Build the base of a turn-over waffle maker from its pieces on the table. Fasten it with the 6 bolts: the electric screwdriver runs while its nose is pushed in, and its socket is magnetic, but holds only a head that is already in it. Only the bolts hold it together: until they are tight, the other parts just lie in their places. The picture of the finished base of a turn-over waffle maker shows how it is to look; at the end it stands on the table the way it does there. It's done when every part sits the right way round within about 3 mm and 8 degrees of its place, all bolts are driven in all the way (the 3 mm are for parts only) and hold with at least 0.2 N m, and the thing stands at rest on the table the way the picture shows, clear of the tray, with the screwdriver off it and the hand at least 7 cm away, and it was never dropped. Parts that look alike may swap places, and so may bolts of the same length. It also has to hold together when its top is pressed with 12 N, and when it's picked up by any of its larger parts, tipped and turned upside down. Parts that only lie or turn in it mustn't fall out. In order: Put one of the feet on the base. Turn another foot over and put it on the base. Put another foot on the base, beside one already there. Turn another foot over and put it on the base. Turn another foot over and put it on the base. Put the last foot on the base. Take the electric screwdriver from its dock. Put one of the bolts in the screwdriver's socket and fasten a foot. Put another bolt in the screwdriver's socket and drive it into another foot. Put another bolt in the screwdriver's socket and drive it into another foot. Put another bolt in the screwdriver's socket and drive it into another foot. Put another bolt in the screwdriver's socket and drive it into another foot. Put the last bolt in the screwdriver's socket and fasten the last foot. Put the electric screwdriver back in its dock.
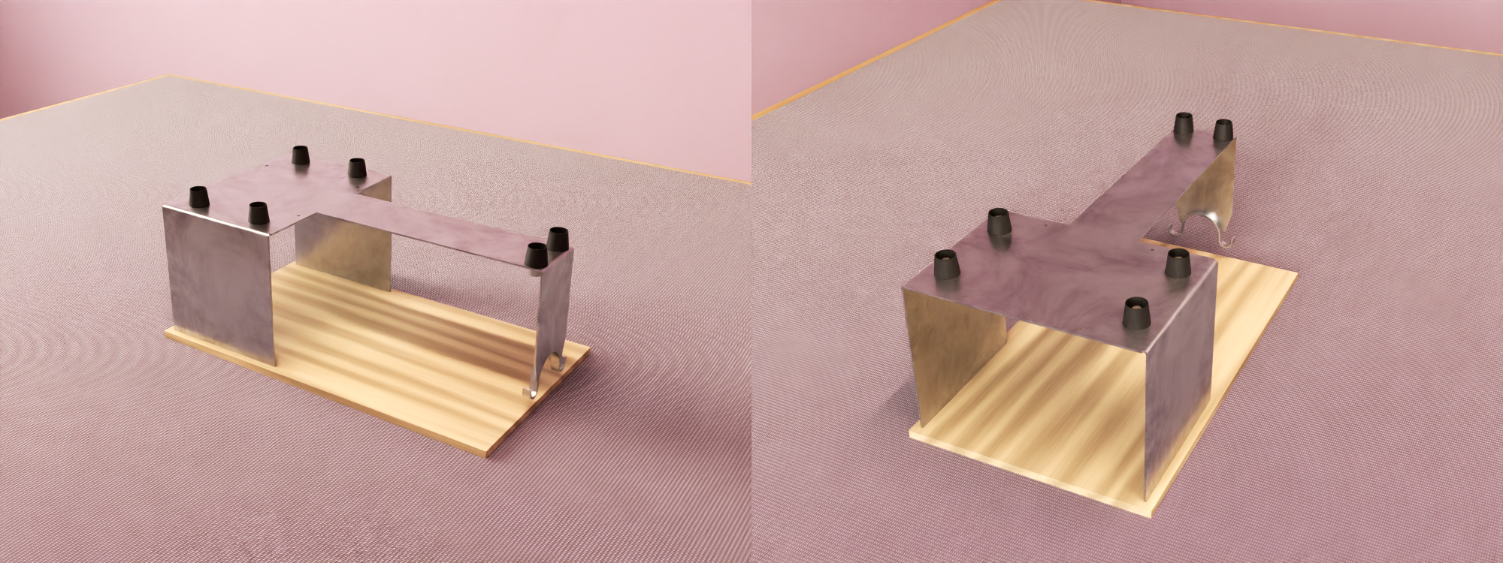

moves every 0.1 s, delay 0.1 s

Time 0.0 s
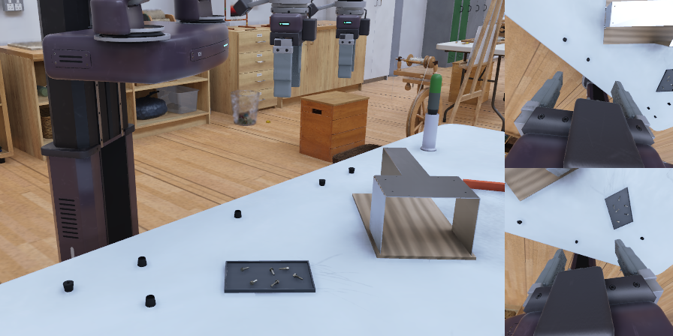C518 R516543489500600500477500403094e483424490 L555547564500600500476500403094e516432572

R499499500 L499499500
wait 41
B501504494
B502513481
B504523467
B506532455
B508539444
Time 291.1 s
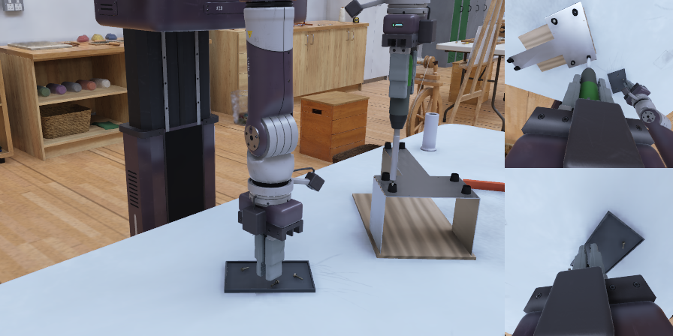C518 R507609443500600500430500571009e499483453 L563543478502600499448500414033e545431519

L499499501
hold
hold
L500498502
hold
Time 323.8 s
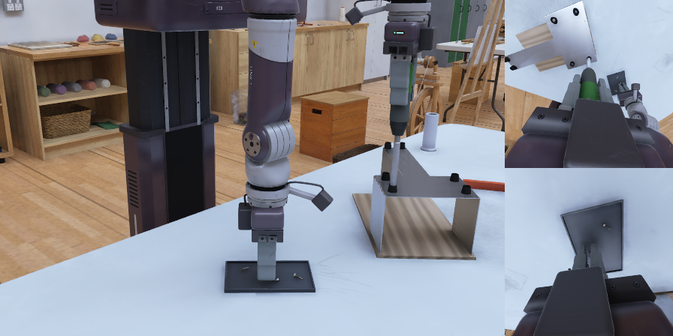C518 R506613449500600500501500600010e501486455 L564546478502600498451500413033e546433518

R500503501
R500501501
R499501501
hold
hold
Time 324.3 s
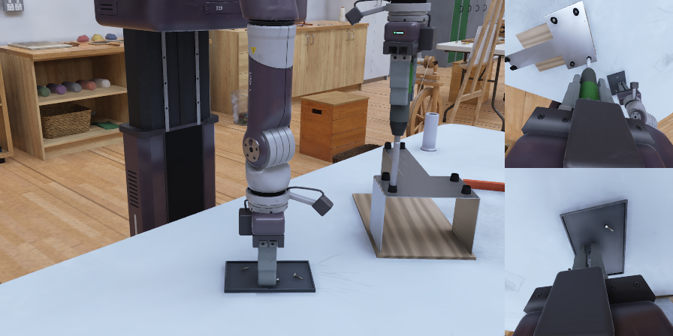C518 R506615448500600500500500600010e501488455 L564546478502600498451500413033e546433518

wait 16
R500499501500500500497
R500499501500500500508
R500499501500500500497
R500499501500500500497
hold
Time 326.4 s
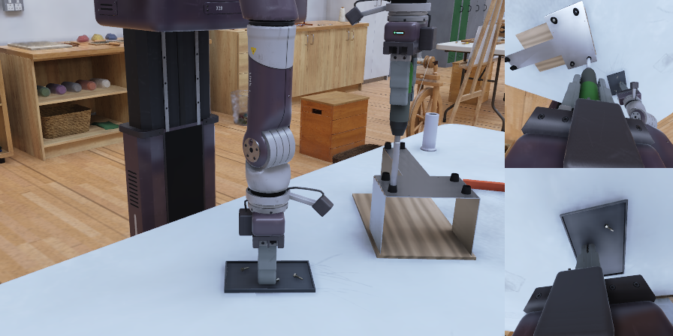C518 R506615448500600500500500600001e501488455 L564546478502600498451500413033e546433518

hold
hold
hold
hold
R499500501
R499502501
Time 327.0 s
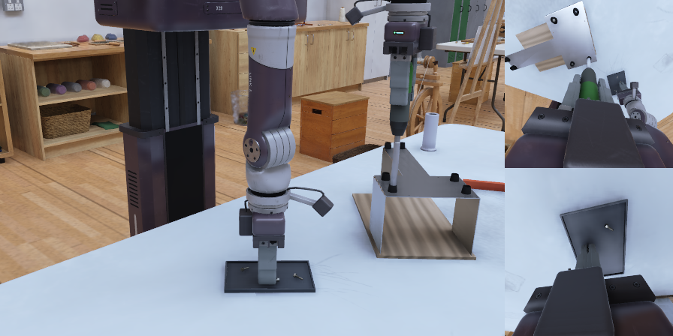C518 R506615448500600500500500600002e501488455 L564546478502600498451500413033e546433518

R500503502
R500504502
R500505502
R500506502
hold
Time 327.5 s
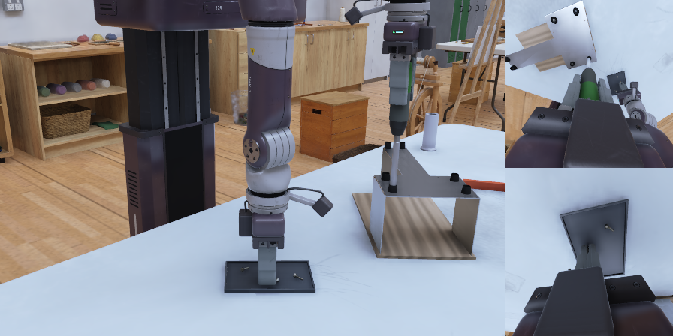C518 R506615448500600500500500600002e501489455 L564545478503600498451500413033e546433518

hold
R499503502
R499499502
R499491502 L500498501
R500483502
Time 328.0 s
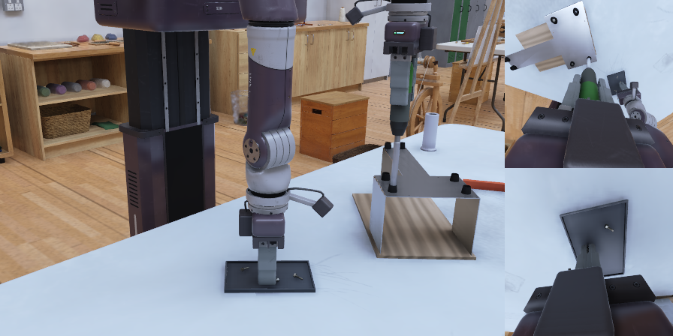C518 R506615449500600500500500600002e501489455 L564546478502600499451500413033e546433518

R500480501
R500483501
R500490501
hold
hold
